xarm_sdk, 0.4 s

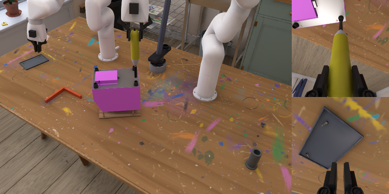R 332 -635 99, 22 -2 -98, -39 92 -10, 10. L 383 111 433, 25 13 -96, -50 87 -1, 33. Camera 1132 648 928, -63 -41 -66, -55 84 1
right.set_servo_cartesian([332.1, -634.5, 99.0, -173.9, 11.2, -155.9])
right.set_gripper_position(95)
left.set_servo_cartesian([382.7, 111.2, 433.3, -179.5, 16.4, -149.8])
left.set_gripper_position(317)

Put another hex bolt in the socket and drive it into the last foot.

right.set_servo_cartesian([323.7, -665.1, 79.8, -176.6, 15.4, -191.0])
left.set_servo_cartesian([382.5, 111.2, 434.5, -179.5, 16.4, -149.8])
left.set_gripper_position(0)
